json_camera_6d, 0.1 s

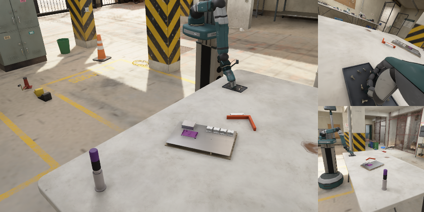R 533 -122 1886, 38 83 41, -11 48 -87, 0, tips 18 38 106, 19 52 108, 7 43 73. Base. Camera 815, -4 -88 -48
{"arm": {"position": [0.533, -0.122, 1.886], "rotation": [0.918, -0.284, -0.276, -0.112, 0.481, -0.870], "gripper": 0.000, "thumb": [0.018, 0.038, 0.106], "index": [0.019, 0.052, 0.108], "middle": [0.007, 0.043, 0.073]}, "base": [0.000, 0.000, 0.000]}

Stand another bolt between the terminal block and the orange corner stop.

{"arm": {"position": [0.532, -0.129, 1.882], "rotation": [0.918, -0.284, -0.276, -0.112, 0.480, -0.870], "gripper": 0.000, "thumb": [0.018, 0.040, 0.105], "index": [0.019, 0.049, 0.107], "middle": [0.007, 0.043, 0.071]}, "base": [0.000, 0.000, 0.000]}
